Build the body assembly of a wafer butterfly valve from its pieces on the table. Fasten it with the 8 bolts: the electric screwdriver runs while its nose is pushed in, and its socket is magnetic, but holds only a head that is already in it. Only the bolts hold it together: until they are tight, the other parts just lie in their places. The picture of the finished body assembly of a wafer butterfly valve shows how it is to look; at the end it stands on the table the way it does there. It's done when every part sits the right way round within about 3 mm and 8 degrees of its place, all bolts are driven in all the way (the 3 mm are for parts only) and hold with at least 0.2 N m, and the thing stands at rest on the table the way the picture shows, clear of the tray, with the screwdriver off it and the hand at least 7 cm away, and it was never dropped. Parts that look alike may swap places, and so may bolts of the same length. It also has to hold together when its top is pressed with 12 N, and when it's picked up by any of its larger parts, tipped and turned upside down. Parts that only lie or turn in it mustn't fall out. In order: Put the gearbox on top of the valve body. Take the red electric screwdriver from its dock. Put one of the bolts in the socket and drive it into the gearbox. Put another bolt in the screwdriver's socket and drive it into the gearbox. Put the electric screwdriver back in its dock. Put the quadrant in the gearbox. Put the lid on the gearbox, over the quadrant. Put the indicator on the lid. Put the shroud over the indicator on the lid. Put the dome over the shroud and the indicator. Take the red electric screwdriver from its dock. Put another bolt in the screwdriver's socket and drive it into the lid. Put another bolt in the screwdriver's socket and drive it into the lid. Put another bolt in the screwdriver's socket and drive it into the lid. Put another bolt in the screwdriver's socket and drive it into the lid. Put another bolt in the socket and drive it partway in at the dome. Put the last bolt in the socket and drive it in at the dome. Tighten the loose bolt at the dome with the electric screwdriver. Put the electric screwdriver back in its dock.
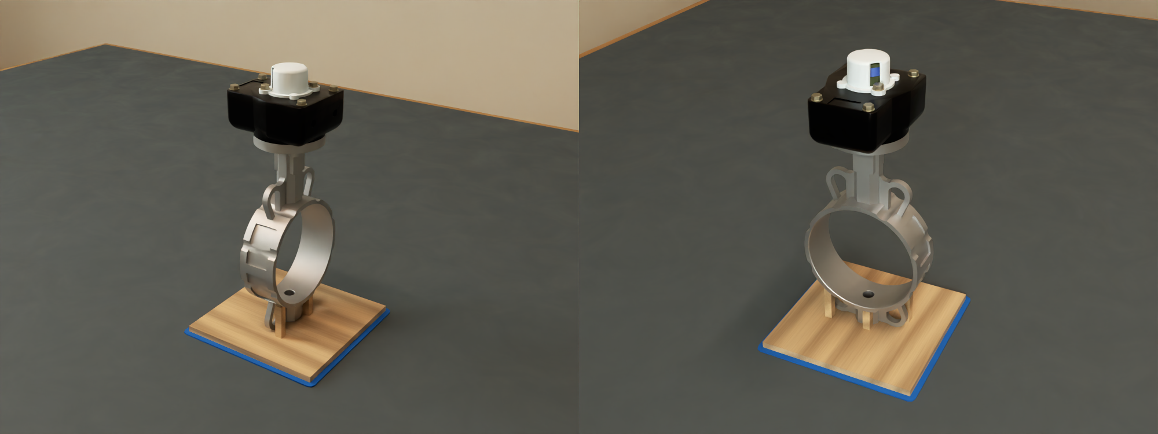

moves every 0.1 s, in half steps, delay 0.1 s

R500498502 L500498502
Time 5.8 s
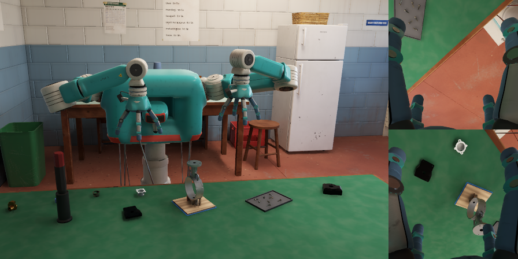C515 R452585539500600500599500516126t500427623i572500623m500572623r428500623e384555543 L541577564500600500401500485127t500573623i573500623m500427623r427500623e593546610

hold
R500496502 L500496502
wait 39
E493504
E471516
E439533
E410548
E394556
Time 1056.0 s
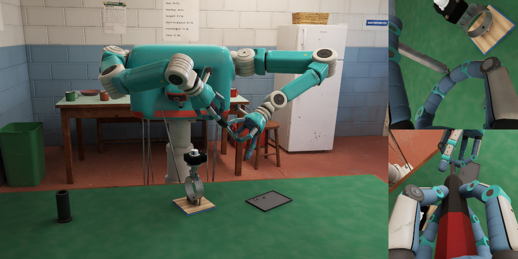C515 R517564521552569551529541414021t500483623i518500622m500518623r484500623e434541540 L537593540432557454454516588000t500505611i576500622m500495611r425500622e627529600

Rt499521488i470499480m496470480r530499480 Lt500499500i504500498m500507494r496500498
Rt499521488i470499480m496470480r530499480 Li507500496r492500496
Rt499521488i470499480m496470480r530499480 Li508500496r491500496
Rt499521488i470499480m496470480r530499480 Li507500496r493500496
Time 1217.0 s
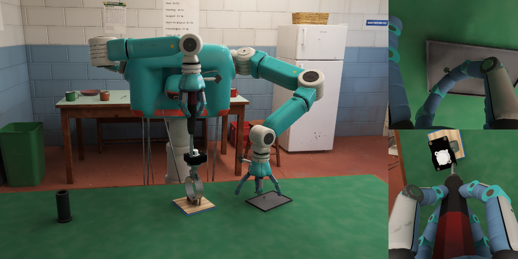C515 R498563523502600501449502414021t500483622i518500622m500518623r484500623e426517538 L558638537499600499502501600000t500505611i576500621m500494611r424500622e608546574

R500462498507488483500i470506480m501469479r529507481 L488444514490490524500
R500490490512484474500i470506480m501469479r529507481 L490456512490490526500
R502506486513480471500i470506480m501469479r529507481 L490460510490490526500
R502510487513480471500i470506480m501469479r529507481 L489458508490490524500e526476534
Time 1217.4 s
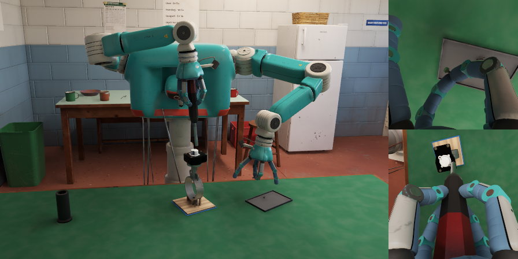C515 R498555522516598508459514410021t500483622i518500622m500518623r484500623e421518537 L555625540480597491493508599000t500505611i576500621m500494611r424500622e618539584

R502510489513480471500i470506480m501469479r529507481 L490458510490490524500
R502510487513482471500i470506480m501469479r529507481 L490458510490490524500
R502510486513482471500i470506480m501469479r529507481 L490462510492490524500
R502510487513480471500i470506480m501469479r529507481 L490464512492490524500
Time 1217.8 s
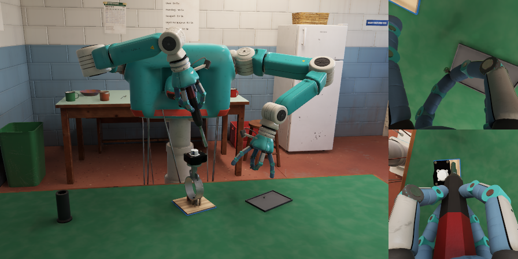C515 R499558519532593520475528407021t500483622i518500622m500518623r484500623e417526536 L552618541466592483485513598000t500505611i576500622m500494611r424500622e622536590

R502510489513480471500i470506480m501469479r529507481 L490462514490490524500m500512490
R505510491513480471500i470506480m501469479r529507481 L490460514490490524500
R505512493513480471500i470506480m501469479r529507481 L486460513490490524500
R503512491513482471500i470506480m501469479r529507481 L484462511490490524500
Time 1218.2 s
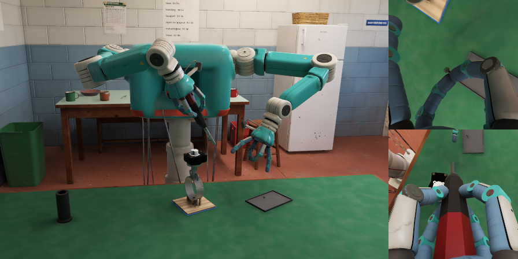C515 R500561517547581534496541409021t500483622i518500622m500518623r484500623e416535537 L550610543452584474475515596000t500505611i576500622m500495611r424500622e626533598

R502512489513482471500i470506480m501469479r529507481 L486462511490490524500
R502512489513480471500i470506480m501469479r529507481 L488462510490490524500
R506512491513480471500t500519490i470506480m501469479r529507481 L488462510490490524500
R506512491514482473500i470506480m501469479r529507481 L485462509490490524500
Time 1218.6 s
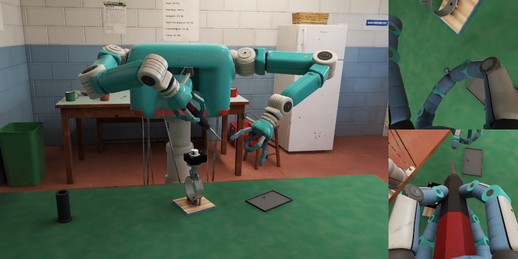C515 R501565514557564551521549415021t500483622i518500622m500518623r484500623e421543538 L546601545439570463464517592000t500505611i576500622m500495611r424500622e629531606

R505510491512484476500i470506480m501469479r529507481 L480464503490490524500
R501506494507488481500i470506480m501469479r529506481 L475472494493492519500
R500500498503494491500t500519489i470506479m501469479r529506481 L469486485
R500496500502498498500i470506479m501469479r529506481 L471494483498498502500
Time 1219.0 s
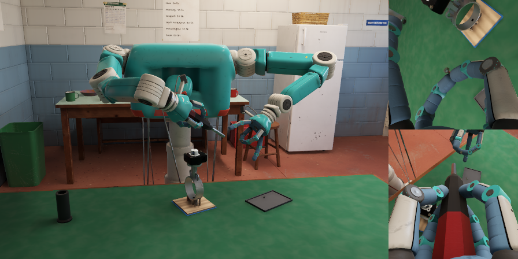C515 R502567513561551561537550422021t500483623i518500622m500518623r484500623e428545539 L542595545432558455456516588000t500505611i576500622m500495611r424500622e630533609

Ri470506479m501469479r529506481 L484496489
Ri470506480m501469479r529506481
Ri470506480m501469479r529506481 Lt500495496i501500500m500508494r499500500
Ri470506480m501469479r529506481 Lt500497498i505500498m500505497r496500498
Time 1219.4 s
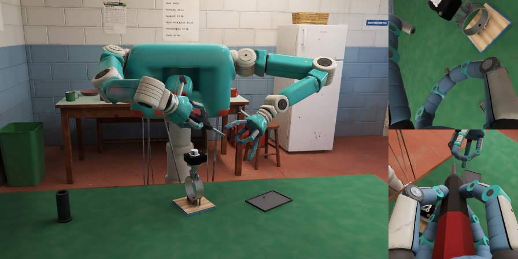C515 R502567512561549562538551423021t500483623i518500622m500518623r484500623e429544539 L538595542432557454455516588000t500504611i576500622m500495611r424500622e629538607

Ri470506480m501469479r529506481 Li507500496r493500496
Ri470506480m501469479r529506481 Li508500496r492500496
Ri470506480m501469479r529506481 Lt500496497m500506496
Ri470506480m501469479r529506481 Lt500495496m500507495r497500498
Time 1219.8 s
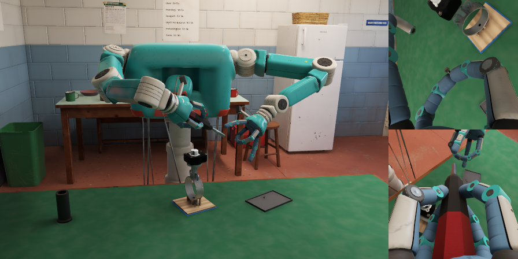C515 R502567512561550562538551423021t500483623i518500622m500518623r484500623e429544539 L539595542432557454455516588000t500505611i581500619m500495611r419500619e629538607

Ri470506480m501469479r529506481 Li499500500m500507494
Ri470506480m501469479r529506481 Lt500494495m500508493
Ri470506480m501469479r529506481 Li498500501m500509493r503500501
Ri470506480m501469479r529506481 Lt500493494i497500502m500510492r504500502
Ri470506480m501469479r529506481 Li496500502
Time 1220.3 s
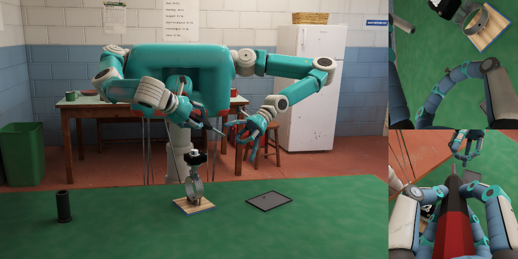C515 R502567512561550562538551423021t500483623i518500622m500518623r484500623e429544539 L539595542432557454455516588000t500504611i583500618m500495611r417500618e629538607

Ri470506480m501469479r529506481 Li495500502m500511491r503500502
Ri470506480m501469479r529506481 Li496500502r503500502
Ri470506480m501469479r529506481 Lr503500502
Ri470506480m501469479r529506481 Li498500501r503500502
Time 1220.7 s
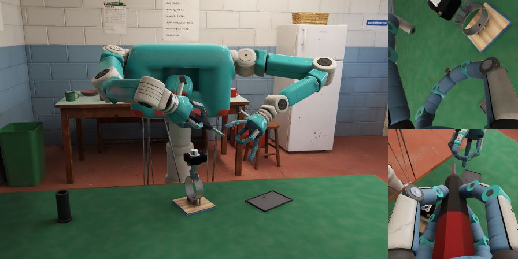C515 R502567512561550562538551423021t500483623i518500622m500518623r484500623e429544539 L539595542432558454455516588000t500504611i578500620m500495611r421500620e629538607

Ri470506480m501469479r529506481
Ri470506480m501469479r529506481 Lr502500501
Ri470506480m501469479r529506481
Ri470506480m501469479r529506481 Lt500492494
Ri470506480m501469479r529506481
Ri470506480m501469479r529506481
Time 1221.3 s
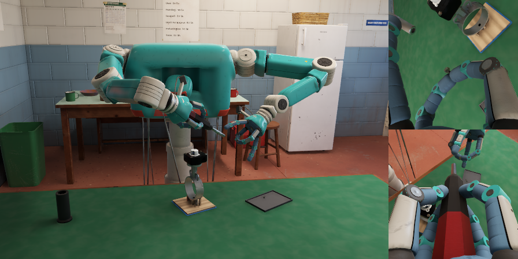C515 R502567512561550562538551423021t500483623i518500622m500518623r484500623e429544539 L539595542432557454455516588000t500504611i576500621m500495611r424500622e629538607

Ri470506480m501469479r529506481 Lt500495496i501500500m500507495r499500499
Ri470506480m501469479r529506481 Lt500497498i504500498m500504497r496500498
Ri470506480m501469479r529506481 Lt500497497i507500497r493500496
Ri470506480m501469479r529506481 Li508500496r492500496
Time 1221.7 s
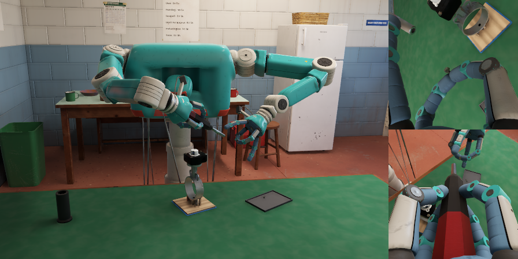C515 R502567512561550562538551423021t500483623i518500622m500518623r484500623e429544539 L539595542432557454455516588000t500504611i577500621m500495611r423500621e629538607

Ri470506480m501469479r529506481 Lm500505496
Ri470506480m501469479r529506481 Lr496500498
Ri470506480m501469479r529506481
Ri470506480m501469479r529506481 Lt500496497m500506496
Ri470506480m501469479r529506481 Lt500495496i499500500m500507495r501500501
